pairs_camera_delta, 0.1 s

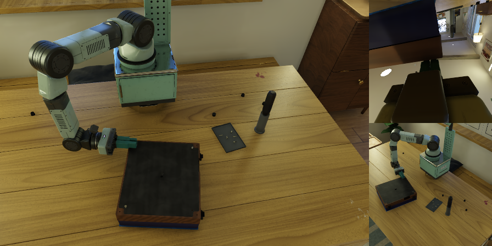R -194 76 1107, 100 7 1, 5 -73 68, 6. Camera 973, 5 -68 -73

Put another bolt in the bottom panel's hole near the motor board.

position x=+0 y=+0 z=+1 grip=+15
